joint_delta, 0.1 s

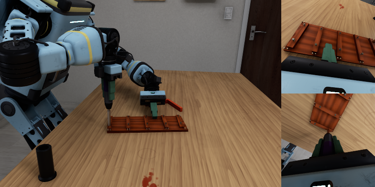R joints 82 63 -62 133 78 -98 17, 365 -272 140, 0 0 -100, 75 -66 0, 30. L joints 73 5 -71 67 -96 32 -45, 532 -165 23, 17 -85 -50, -98 -19 -1, 0. Torso joints 420. Base. Camera 581 -1079 431, -11 94 -32, 99 12 1

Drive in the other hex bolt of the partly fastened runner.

R382462633495469438478470 L499494493480498508497501
